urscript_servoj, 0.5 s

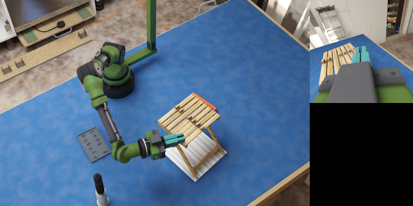R joints 51 52 38 79 31 96 -148, 519 -29 252, 30 95 -2, 95 -30 -1, 6. Camera 1139 -574 1605, -48 33 -81, 57 82 0
servoj([0.8847, 0.9096, 0.6605, 1.3805, 0.5450, 1.6818, -2.5878])
rq_move(238)

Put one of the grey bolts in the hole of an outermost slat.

servoj([0.8717, 0.9610, 0.6726, 1.3832, 0.5491, 1.6773, -2.6234])
rq_move(255)
